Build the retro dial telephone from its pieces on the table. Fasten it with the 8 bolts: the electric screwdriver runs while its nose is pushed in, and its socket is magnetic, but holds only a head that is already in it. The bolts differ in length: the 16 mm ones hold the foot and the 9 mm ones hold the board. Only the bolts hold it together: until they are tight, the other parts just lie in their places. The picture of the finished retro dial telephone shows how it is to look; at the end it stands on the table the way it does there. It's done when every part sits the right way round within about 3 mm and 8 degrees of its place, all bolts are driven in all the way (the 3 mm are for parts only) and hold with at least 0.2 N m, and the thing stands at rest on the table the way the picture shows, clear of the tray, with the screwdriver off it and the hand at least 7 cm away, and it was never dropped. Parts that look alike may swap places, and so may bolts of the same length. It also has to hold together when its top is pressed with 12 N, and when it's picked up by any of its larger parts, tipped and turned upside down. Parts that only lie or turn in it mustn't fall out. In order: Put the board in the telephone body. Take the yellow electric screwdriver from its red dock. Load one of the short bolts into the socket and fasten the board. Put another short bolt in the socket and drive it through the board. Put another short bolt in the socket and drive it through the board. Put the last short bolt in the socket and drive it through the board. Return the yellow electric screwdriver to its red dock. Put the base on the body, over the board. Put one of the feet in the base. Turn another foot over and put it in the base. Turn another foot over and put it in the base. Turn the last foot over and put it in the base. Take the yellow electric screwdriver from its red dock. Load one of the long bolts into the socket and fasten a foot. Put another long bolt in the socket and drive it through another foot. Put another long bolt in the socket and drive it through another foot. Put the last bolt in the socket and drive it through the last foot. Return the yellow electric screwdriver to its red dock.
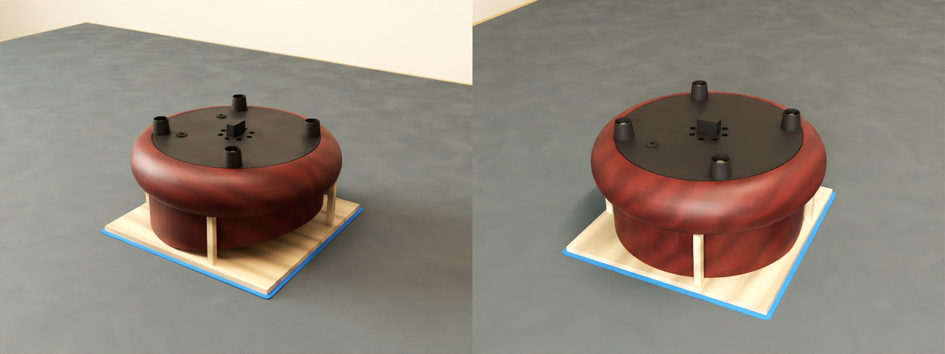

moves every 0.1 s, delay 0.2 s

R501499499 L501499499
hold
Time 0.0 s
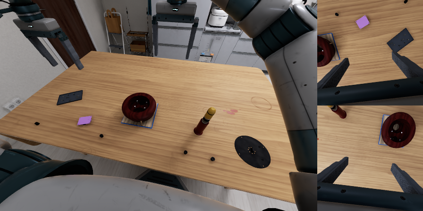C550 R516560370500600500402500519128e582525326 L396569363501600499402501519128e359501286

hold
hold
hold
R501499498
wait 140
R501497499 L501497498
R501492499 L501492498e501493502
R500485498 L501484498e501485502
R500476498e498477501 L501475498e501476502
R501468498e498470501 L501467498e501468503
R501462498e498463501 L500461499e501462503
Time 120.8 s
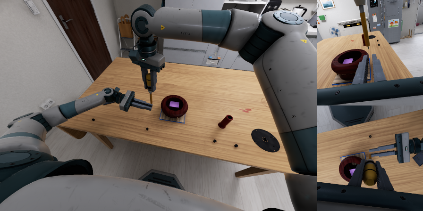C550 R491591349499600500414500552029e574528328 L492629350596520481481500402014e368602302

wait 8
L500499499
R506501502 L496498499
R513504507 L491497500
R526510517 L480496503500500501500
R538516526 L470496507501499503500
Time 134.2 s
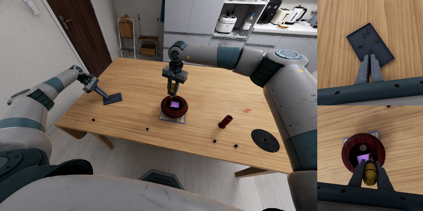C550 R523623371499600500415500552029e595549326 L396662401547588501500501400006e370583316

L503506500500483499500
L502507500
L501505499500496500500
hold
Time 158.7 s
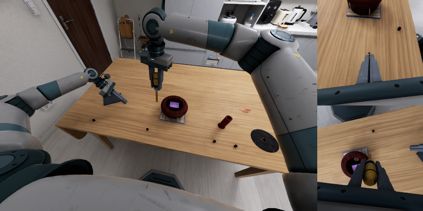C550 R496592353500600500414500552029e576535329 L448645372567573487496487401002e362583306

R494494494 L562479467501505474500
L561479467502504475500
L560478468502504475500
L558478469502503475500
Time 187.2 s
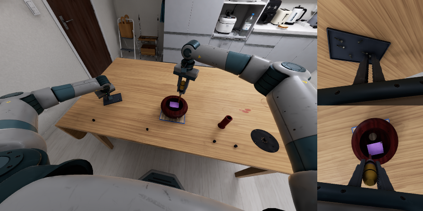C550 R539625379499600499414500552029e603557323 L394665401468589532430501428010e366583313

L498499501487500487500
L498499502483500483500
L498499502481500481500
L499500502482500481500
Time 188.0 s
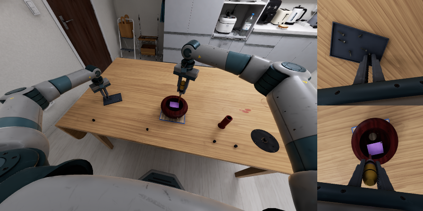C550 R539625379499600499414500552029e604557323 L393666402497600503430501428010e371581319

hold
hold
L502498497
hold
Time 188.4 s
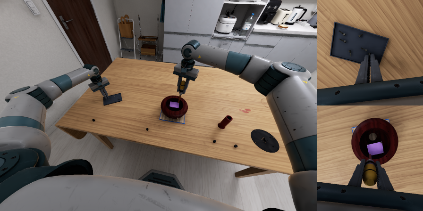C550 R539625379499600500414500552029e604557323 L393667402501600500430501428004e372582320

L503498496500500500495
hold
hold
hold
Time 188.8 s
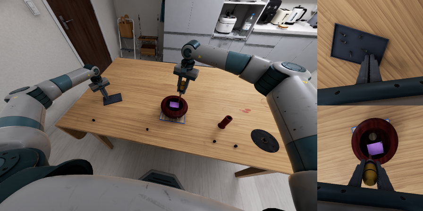C550 R539625379499600499414500552029e604557323 L394667401501600500430501428002e372582320

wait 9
R500499498
R500502498
R500505498
R501507499
R501508498
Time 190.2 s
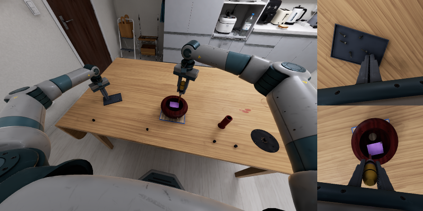C550 R539625379499600500414500552029e603557323 L394667401501600500430501428002e372582320

hold
hold
hold
hold
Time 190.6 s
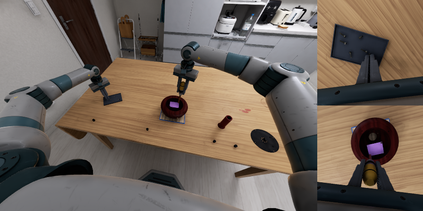C550 R539626380499600500414500552029e603558323 L394667402501600500430501428002e372582320

hold
R501505499
hold
hold
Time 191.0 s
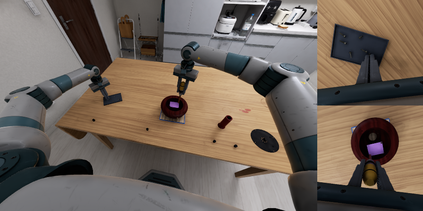C550 R539626380499600500414500552029e603558323 L394667402501600500430501428002e372582320

R501505498
R501506498
hold
hold
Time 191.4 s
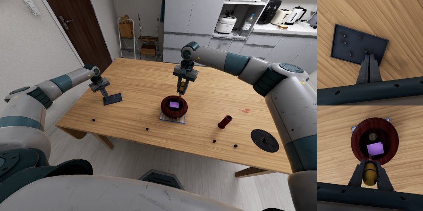C550 R539626380500600500414500552029e603558323 L394667402501600500430501428002e372582320

hold
hold
hold
hold
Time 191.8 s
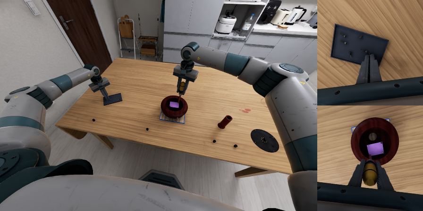C550 R539627380499600500414500552029e603558324 L394667402501600500430501428002e372582320

R501505498
R501506498
hold
R501505498
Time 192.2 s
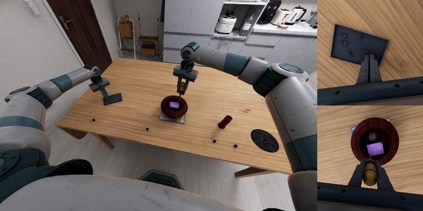C550 R539627380500600500414500552029e603558323 L394667402501600500430501428002e372582320

hold
hold
R501505498
hold
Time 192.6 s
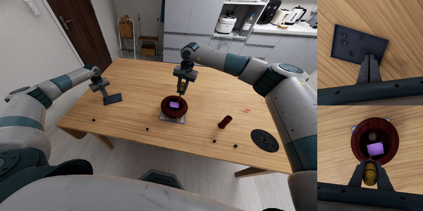C550 R539627380500600500414500552029e603558323 L394667402501600500430501428002e372582320

R501505498
hold
R501506498
hold
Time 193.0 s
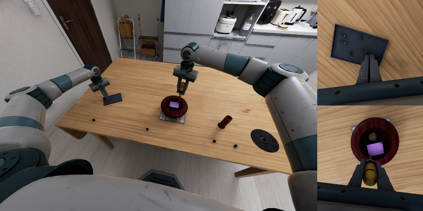C550 R539627380500600500414500551029e603558323 L394667402501600500430501428002e372582320

hold
hold
hold
hold
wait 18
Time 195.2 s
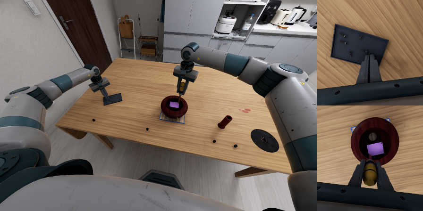C550 R539627380500600500414500552029e603558324 L394666402501600500430501428002e372582320

hold
hold
hold
hold
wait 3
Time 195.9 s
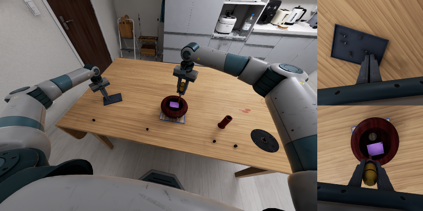C550 R539627380500600500414500552029e603558324 L394666402501600500430501428002e372582320

hold
hold
hold
hold
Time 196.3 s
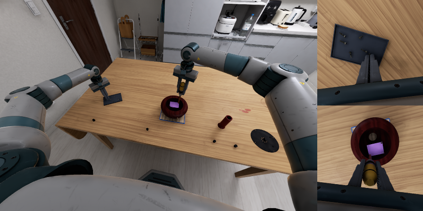C550 R539627380500600500414500552029e603558324 L394666402501600500430501428002e372582320

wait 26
R501505499
R501503499 L500496499
R501500499 L501492499
R501493498 L505485497500499498500
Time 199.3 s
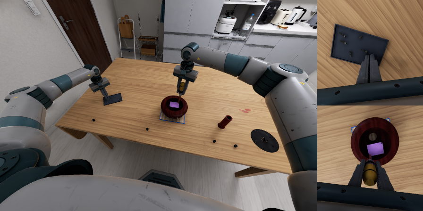C550 R539627380499600500414500552029e603558324 L394666402501600500430501428002e372582320

R501486498 L512479493499498496500
R500476498 L526477486498496491500
R499464497 L539478478496494486500
R494457494 L550480472495492481500
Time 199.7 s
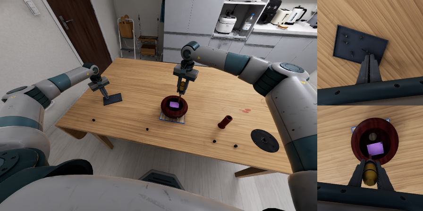C551 R539625379499600499414500552029e604557323 L395662400503600500431502427002e370580318

R487456489 L557481468494491478500
R475460483 L561482466493491477500
R464465477 L562482466492491477500e492503489
R454469471e475488509 L562483465491491476500
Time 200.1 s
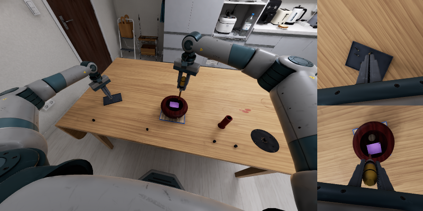C550 R536613378499600500414499552029e602549324 L410656392522597496439511422002e366580314

R449471467 L561482466490491476500e494507489
R447472464e468488510 L561482466490491476500
R446473464 L561481466490491477500
R446472464 L561480467489492477500
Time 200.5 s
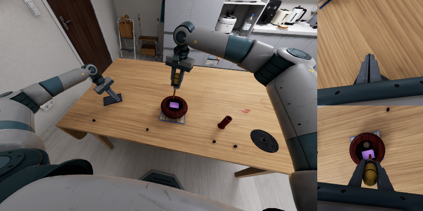C550 R522604369499600500414499552029e594547326 L429652382546588491451517415002e364582310

R446473465 L561480467489492477500
R448474465 L561480467488493477500
R451475468 L561480467488493477500
R460479473 L561480467487494477500
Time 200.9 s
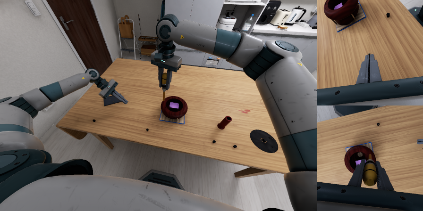C550 R505597358499600500415500552029e583541329 L449647372567574487463518409002e363586306

R470484479 L560480467487494477500
R482490487 L560479467486494478500
L559478467486495478500
L557478468486496479500
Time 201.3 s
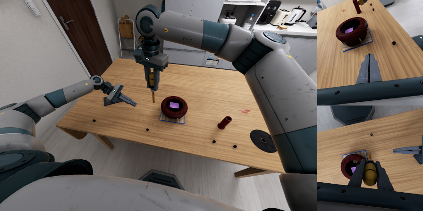C550 R493591350500600500414500552029e574537330 L468641363583553484473513405002e364593304

L554479470487496480500e511531496
L544482475489497483500
L532487480492498487500
L519491488495499492500
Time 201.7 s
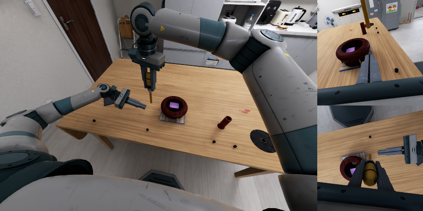C550 R491589349499600499414500552029e573537330 L485634353593531482480504402002e367601302

hold
hold
hold
hold
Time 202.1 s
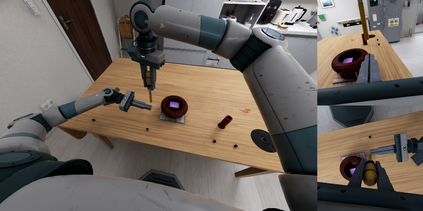C550 R491588349499600499414500552029e573536330 L491630350596521481481500402002e368603302

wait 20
R501501498
R501505498
R502512499
R502520499
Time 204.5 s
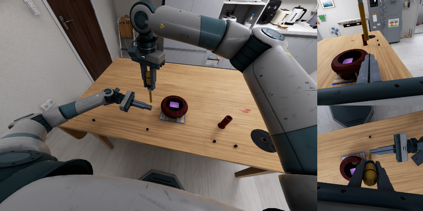C550 R491589349499600499414500552029e573537330 L491630350596521481481500402002e368603302

R502523499
R501521499
R501515499
R501510498
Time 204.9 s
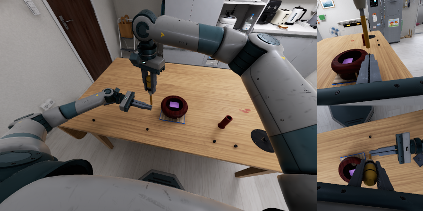C550 R491596349499600499414500552029e574541330 L491630350596521481481500402002e368603302

R501506498
R501504499
hold
R501502500
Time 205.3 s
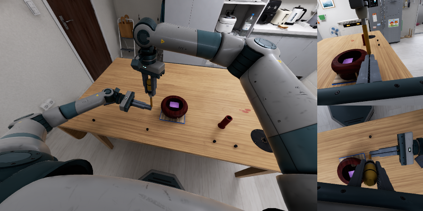C550 R491599349499600499414500552029e574543330 L491630350596521481481500402002e368603302

R501501500500500500500
R500501499
L501497498
R500500497
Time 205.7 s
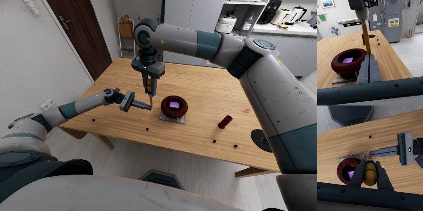C550 R491599350499600498414500552029e574543330 L491631350596521482481500402002e368603302

R501500496
R502500496
R503501498
hold
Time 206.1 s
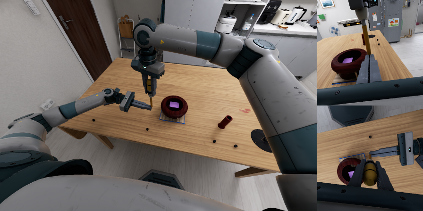C550 R491599349499600499414500552029e574543330 L491631349596521481481500402002e368603302

R502502500
R501504500
R500506499
R500506499
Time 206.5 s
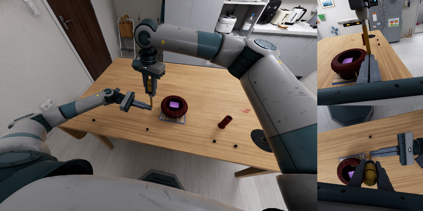C550 R491599349499600499414500552029e574543330 L491631350596521482481500402002e368603302

R501506499
hold
hold
R501502498
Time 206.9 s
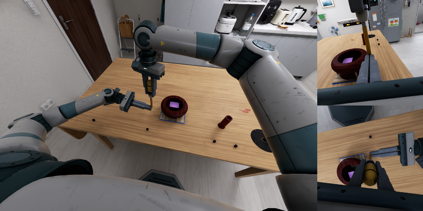C550 R491601350499600498414500552029e574544330 L491631350596522481481500402002e368603302

R501500498
R500497498
R500497499
hold
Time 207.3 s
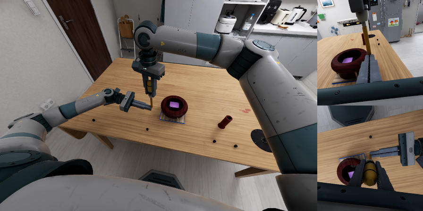C550 R491600349500600499414500552029e574544330 L491631350596522481481500402001e368603302

hold
hold
hold
hold
hold
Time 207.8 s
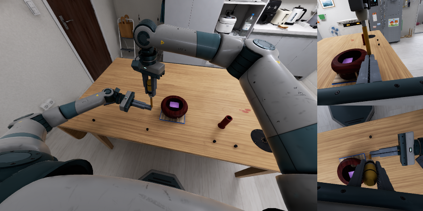C550 R491600350500600498414500552029e574543330 L491631350596521482481500402002e368603302

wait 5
L501498499500500499514
L501498499500500499507
hold
hold
L500499498500500500503
hold
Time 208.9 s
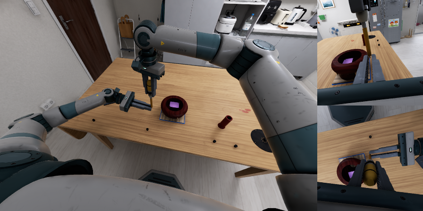C550 R491600350499600499414500552029e574544330 L491630350596521481481500402011e368603302

R501496498
R501493498 L501499499
R501488499
R501482499
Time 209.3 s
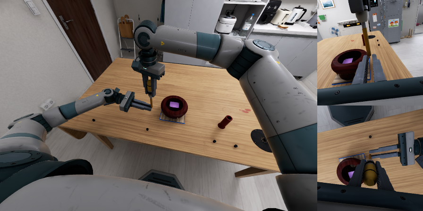C550 R491600349499600499414500552029e574543330 L491630349596521481481500402014e368603301

R501480499
R501481498
R501487498
hold
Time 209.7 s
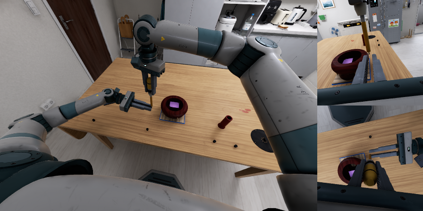C550 R491595350499600499414500552029e574540330 L491630350596521481481500402014e368603301

hold
R501497499
hold
hold
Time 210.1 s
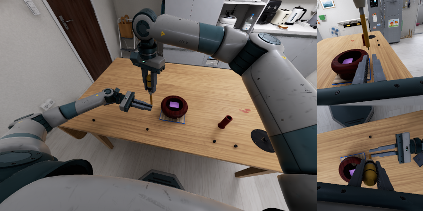C550 R491593350499600499414500552029e574539330 L491630350596521481481500402014e368603301

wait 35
R505500500 L498498499
R511502502 L493498500
R523505507 L484497503500499501500
R535509512 L474498506498498503500
R545512517 L465501511495496509500
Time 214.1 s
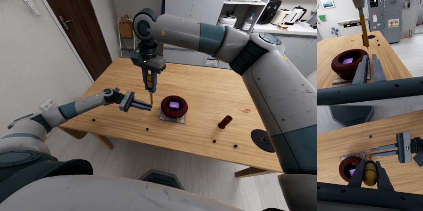C550 R493594350499600499414500552029e576540330 L490630350596521482481500402014e367602301

R552515521 L457507516491492516503
R556516523 L452512521487488523500
R557516522 L447517524483484527495
R558516522e540510488 L445520526482480530500
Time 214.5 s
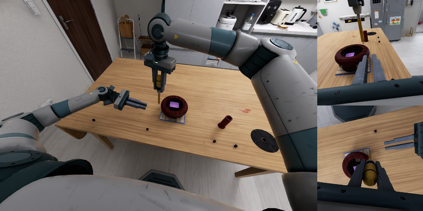C550 R506598356499600499414500552029e588544328 L479631354594529485487492401017e361594299

R557515522 L443521527482477530497e485459500
R554516521 L443521527483475530500
R550518519 L441520528485473530500
R539524513 L441521528486472529500
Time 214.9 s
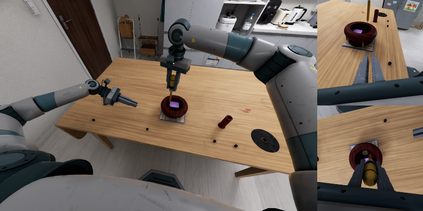C550 R524603364499600499414500552029e601546324 L462637362583555495513472405010e355580298

R527528509 L440521528488470528500
R514530504 L440520528490468527500
R507531501 L439519528492467526500
R503527499 L439517527494466525500
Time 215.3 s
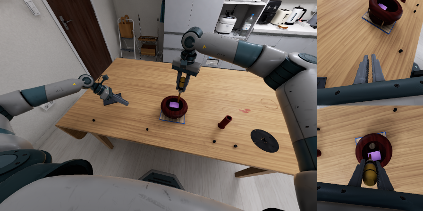C550 R536612369499600499414500552029e607552322 L443645371562578507550467419010e353574298

R501521498 L439516528496465525500
R501513498 L441515527498465523500
L444515525499465522500
L453512521501470518500
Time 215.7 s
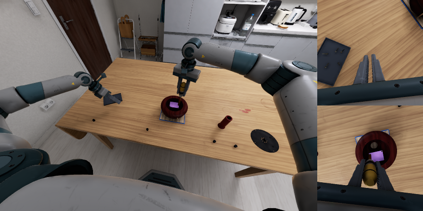C550 R537621369499600499414500552029e608556321 L424651380534592518582480446010e353572299

L464509515501477514500
L478505509502486509500
L489502504501493505500
hold
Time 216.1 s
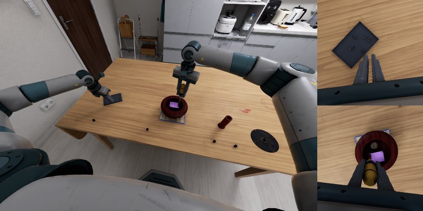C550 R537622369499600499414500552029e608557321 L409656386510596524597497474010e355573301

R501498499
hold
hold
hold
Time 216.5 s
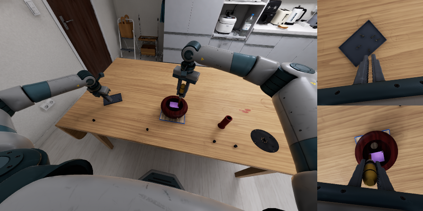C550 R537622369499600499414500552029e608557321 L407656387506597525598500478010e355573301

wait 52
L501499500
R500500499 L501502503
R500502499 L502505509
R501504499 L504511516500499500500
R501504499 L505515520e515511519
R501504499 L506518520
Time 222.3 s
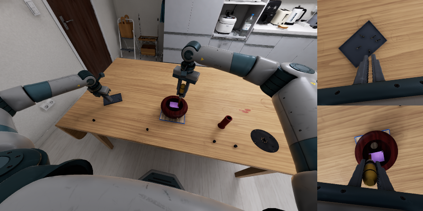C550 R537622369499600499414500552029e608557321 L407657389506597525598499478010e356574303

R501503499 L505518516501499501500
R501502498 L503515510
R501502498 L502512505
L501508501
